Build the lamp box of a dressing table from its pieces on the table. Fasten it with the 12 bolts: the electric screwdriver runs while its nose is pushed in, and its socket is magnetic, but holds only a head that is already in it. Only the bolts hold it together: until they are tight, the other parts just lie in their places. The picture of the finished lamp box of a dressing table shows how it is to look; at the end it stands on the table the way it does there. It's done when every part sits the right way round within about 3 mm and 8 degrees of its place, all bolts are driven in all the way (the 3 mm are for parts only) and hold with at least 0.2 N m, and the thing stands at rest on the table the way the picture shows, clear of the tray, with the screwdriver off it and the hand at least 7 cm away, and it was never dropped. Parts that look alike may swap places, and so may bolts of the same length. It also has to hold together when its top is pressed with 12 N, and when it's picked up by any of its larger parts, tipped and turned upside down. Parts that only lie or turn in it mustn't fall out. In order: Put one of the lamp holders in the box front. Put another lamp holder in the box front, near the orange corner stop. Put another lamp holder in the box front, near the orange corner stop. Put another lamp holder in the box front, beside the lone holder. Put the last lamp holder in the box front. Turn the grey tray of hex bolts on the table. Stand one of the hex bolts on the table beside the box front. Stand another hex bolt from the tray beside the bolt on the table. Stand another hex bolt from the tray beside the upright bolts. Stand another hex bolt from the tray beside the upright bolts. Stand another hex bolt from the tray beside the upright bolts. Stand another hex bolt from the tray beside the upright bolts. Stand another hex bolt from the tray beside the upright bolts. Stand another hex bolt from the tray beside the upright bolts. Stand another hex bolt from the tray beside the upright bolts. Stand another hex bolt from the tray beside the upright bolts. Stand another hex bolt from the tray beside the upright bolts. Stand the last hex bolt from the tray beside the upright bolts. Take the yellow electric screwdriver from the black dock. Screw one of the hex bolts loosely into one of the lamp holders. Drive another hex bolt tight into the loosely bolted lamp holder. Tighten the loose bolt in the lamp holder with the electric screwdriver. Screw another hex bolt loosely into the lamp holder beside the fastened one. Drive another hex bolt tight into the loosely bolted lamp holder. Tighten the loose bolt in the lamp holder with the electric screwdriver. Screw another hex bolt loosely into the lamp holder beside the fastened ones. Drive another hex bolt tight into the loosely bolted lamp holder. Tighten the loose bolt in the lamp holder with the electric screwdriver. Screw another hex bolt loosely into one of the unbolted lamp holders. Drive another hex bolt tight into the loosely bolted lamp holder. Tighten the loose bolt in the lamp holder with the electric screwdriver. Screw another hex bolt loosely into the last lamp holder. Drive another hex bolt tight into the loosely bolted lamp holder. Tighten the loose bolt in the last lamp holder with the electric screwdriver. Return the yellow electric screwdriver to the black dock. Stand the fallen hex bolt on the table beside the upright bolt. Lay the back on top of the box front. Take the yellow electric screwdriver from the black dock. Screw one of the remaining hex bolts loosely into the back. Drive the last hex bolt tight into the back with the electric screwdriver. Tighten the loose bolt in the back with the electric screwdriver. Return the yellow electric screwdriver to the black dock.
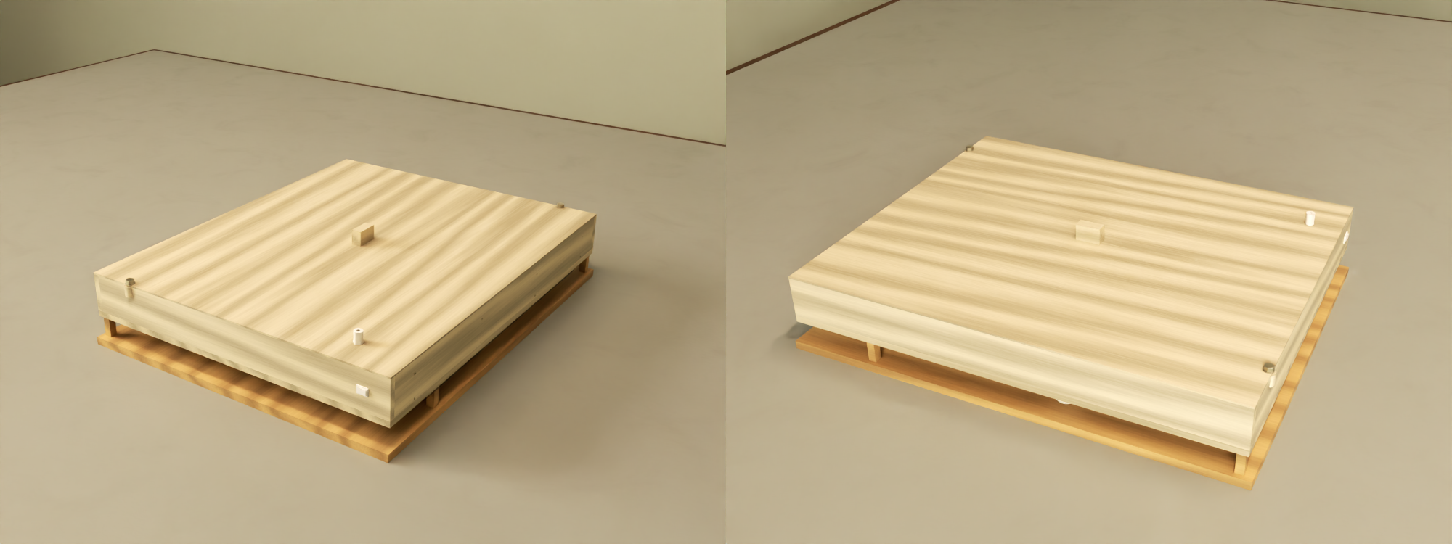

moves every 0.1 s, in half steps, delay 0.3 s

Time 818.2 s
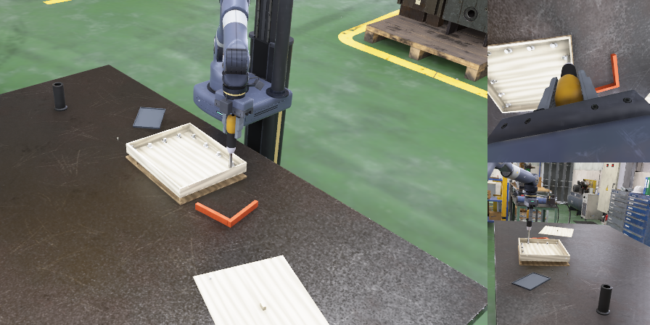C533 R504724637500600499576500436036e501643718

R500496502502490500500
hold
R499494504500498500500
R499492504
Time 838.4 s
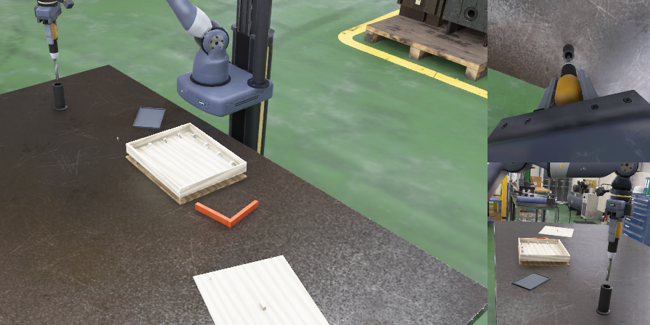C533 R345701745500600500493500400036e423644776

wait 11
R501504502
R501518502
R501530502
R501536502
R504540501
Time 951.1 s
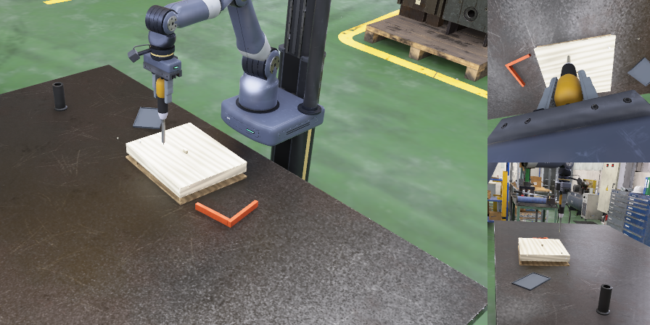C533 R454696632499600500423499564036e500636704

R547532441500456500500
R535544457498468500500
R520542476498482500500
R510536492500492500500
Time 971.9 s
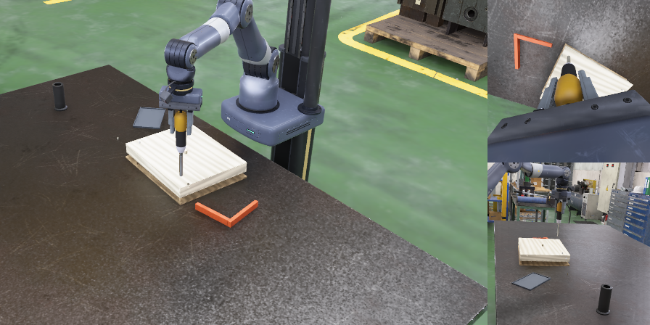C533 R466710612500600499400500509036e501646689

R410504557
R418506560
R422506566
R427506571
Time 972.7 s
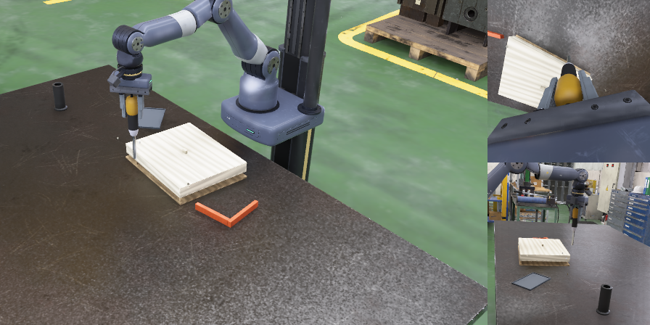C533 R429712636500600499400500509036e485647699

R453506592
R459508595
R466510597
R470514598
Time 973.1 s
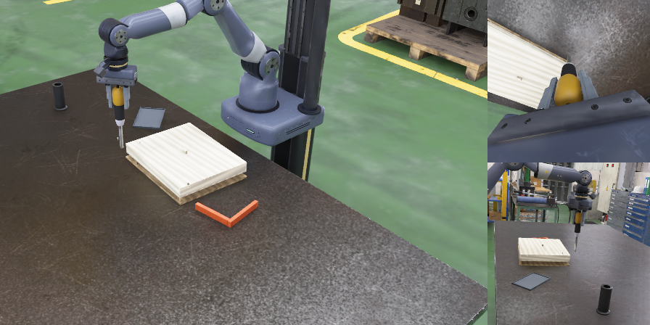C533 R416715655500600499400500509036e481643708

R476518593
R481520586
R488518565
R495518548
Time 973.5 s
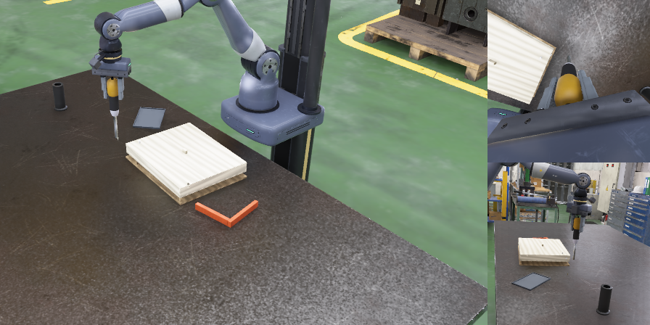C533 R409718676500600499400500509036e479639718

R497516530
R500514518
R500510508
hold
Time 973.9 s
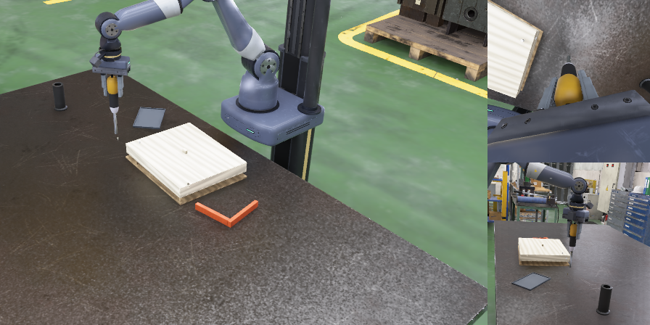C533 R406723689500600499400500509036e478638724

hold
R502498500
hold
hold
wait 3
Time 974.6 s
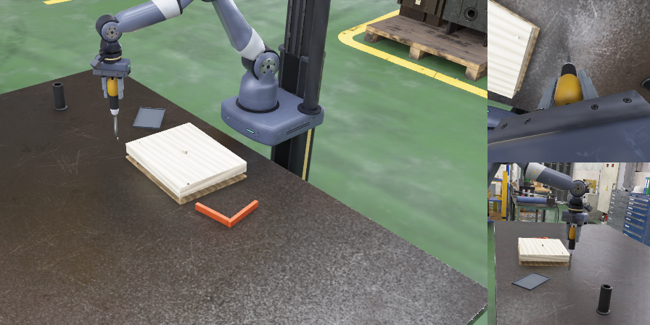C533 R406725690500600499400500509036e478638725

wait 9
R501496502
R503500505
R504502509
R504502509
R504502509
R503502505
R501502502
R502504500
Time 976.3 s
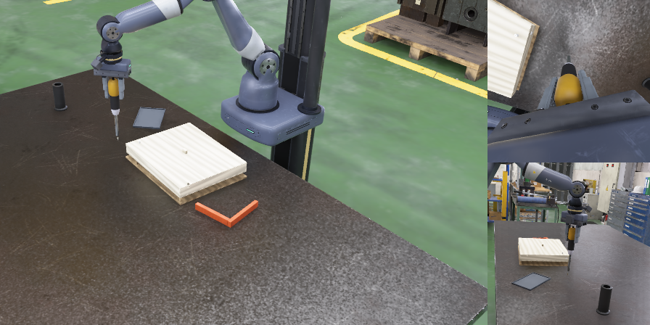C533 R406726692500600499400500509036e478637726

hold
R502500500
hold
hold
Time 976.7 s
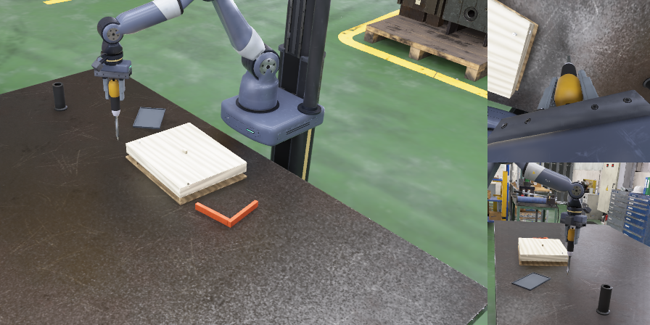C533 R407728692500600499400500509036e478637726

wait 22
R501500502
R501506504
R501504502500510500500
R502500500500526500500
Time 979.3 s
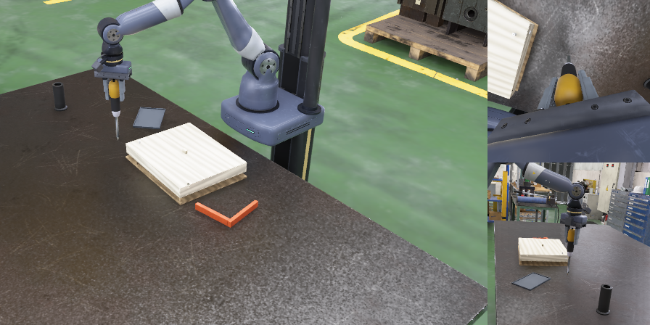C533 R407728692500600499400500509036e478638726

R502500500500546500500
R502500500500564500500
R502500500500574500500
R502500500500580500500
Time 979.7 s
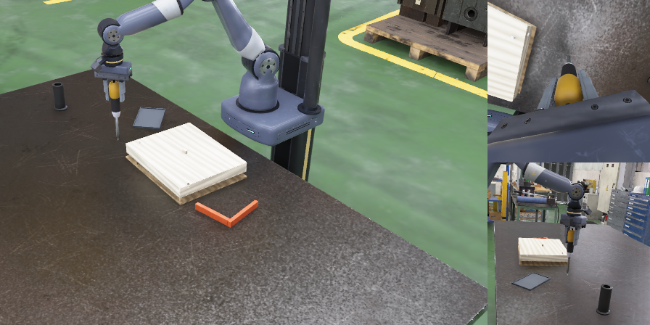C533 R407729692500600499402500518036e477638726

R502500500500584500500
R500500502500586500500
R500500502500586500500
R500500502500586500500
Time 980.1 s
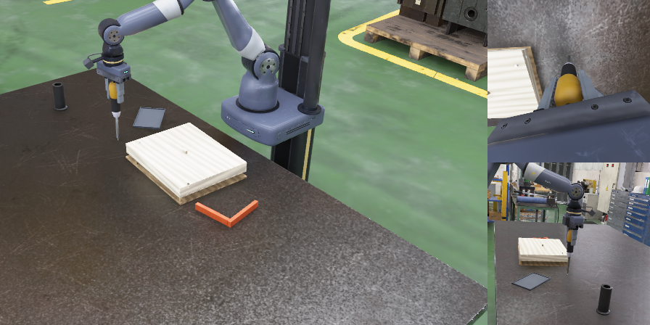C533 R407729692499600500425500566036e478637725

R500500500500586500500
R500500500500586500500
R502500500500586502500
R501500502500584502500
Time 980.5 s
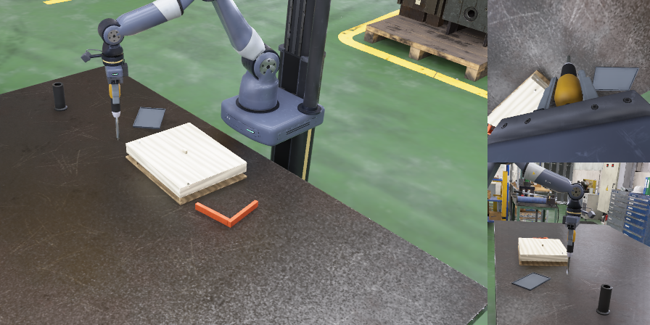C533 R407729692500600500480500598036e478638725

R500500502500584500500
R500500502500580500500
R500502500500578500500
R500502500502574500500
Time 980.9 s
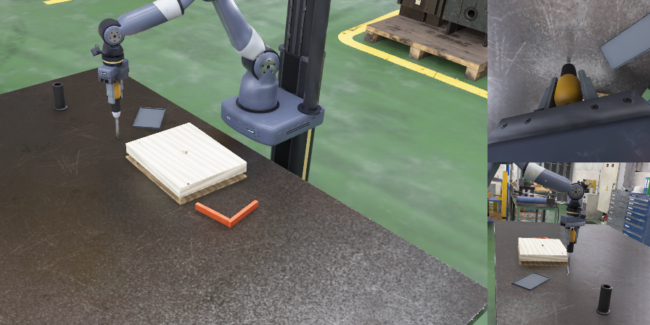C533 R407729692499600500544500590036e478637725

R500502500502550500500
R501504502500522500500
hold
hold
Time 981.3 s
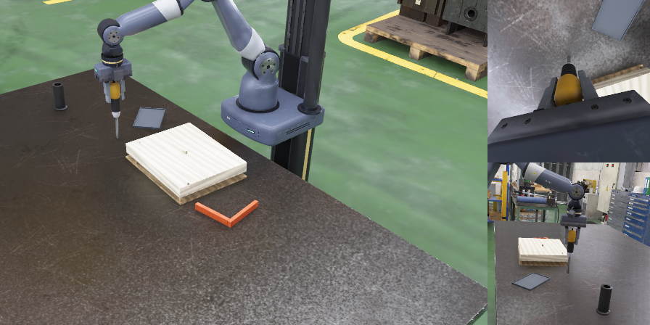C533 R407729692500600501586499551036e477638725

hold
hold
hold
hold
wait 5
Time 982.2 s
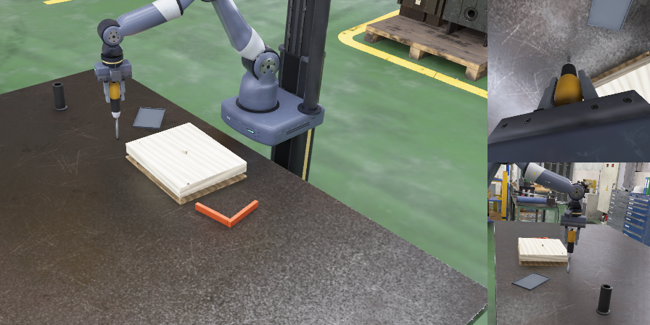C533 R407729692500600501591500542036e477638725

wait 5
R501502502500494500500
R501500502500480500500
R501500502500460500500
R502500500502440500500
R502500500502426500500
R502498500500422500500
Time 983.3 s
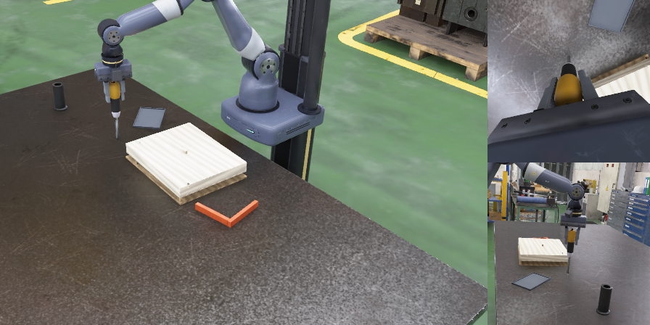C533 R407729692500600500588500547036e477638725

R501498502498418500500
R501498502500418500500
R502498500500414500500
R502498500500414500500
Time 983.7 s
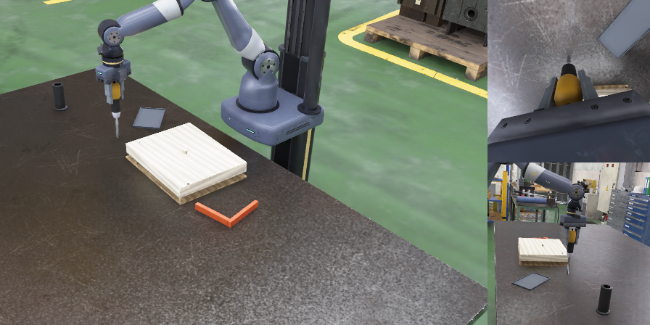C533 R407729692500600501553499585036e478638725

R500498500500414500500
R500498502500412500500
R501498502498414500500
R501498502498416500500
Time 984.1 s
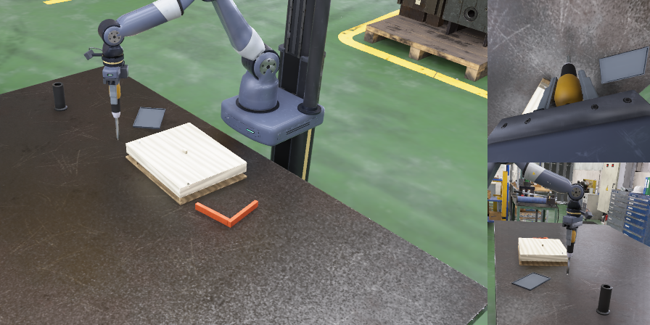C533 R407729692499600501493499600036e478638725

R502498500500416502500
R502498500500418502500
R502498500500422500500
R501498502500424500500
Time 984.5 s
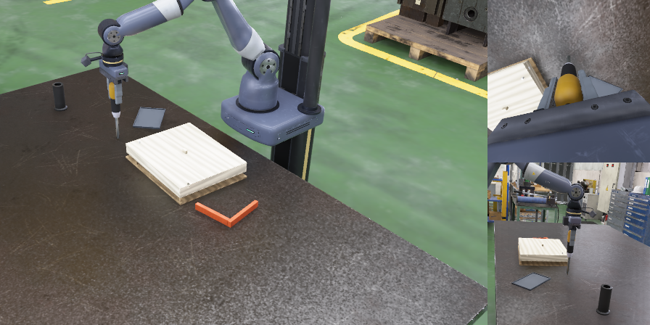C533 R407729692500600500433500574036e477638726

R501498502500436500500
R501500502500468500500
hold
hold
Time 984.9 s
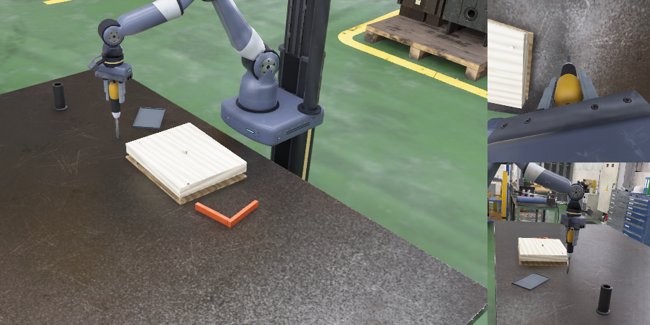C533 R407729692500600499403500523036e478638726

hold
hold
hold
hold
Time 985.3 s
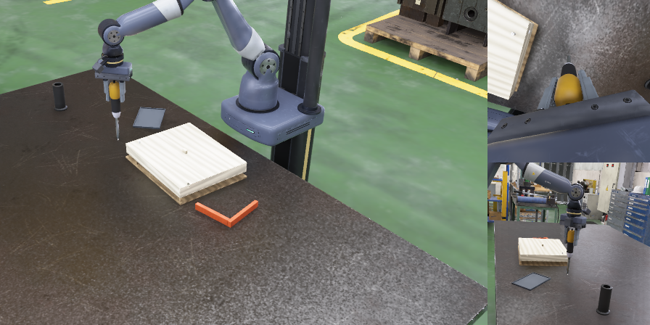C533 R407729692500600499400500509036e478638726

hold
hold
hold
hold
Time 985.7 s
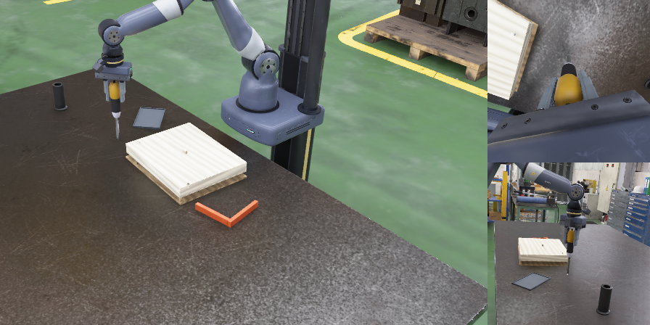C533 R407729692500600499400500509036e478638726

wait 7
R500498500
R500494500
R502486500
R501472502
R516464504500516500500
R534460506500538500500
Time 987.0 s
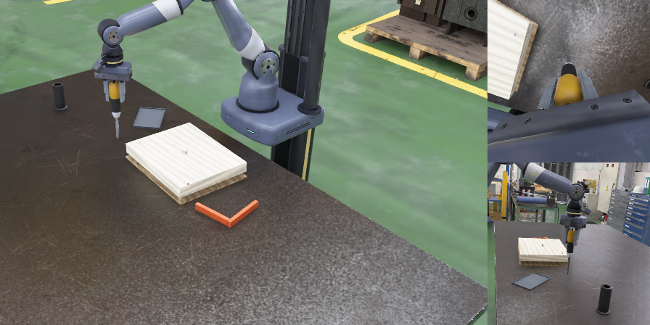C533 R407729692500600499400500509036e477638725

R548464505500550500500
R556468507500558500500
R558474508500562500500
R555476509500562500500
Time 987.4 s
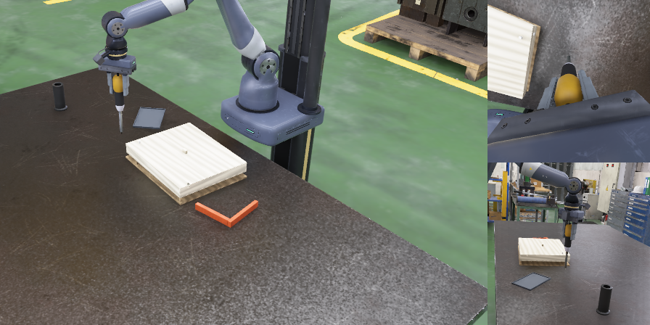C533 R411722693500600500404500527036e482635727

R553476509500560500500
R555478509500562500500
R556480507500562500500
R554480507499560498500
